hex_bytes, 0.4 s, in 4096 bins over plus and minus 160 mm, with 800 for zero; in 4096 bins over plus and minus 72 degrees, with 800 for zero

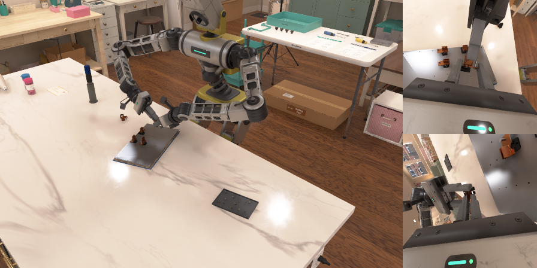R -211 798 1363, 64 51 -57, -37 86 35, 6. L -192 809 1346, -60 58 55, 67 -1 74, 35. Base. Camera 1683, 0 54 84, 100 0 0

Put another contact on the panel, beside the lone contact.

800800800800800800F238067FC8018057F780984A800800800
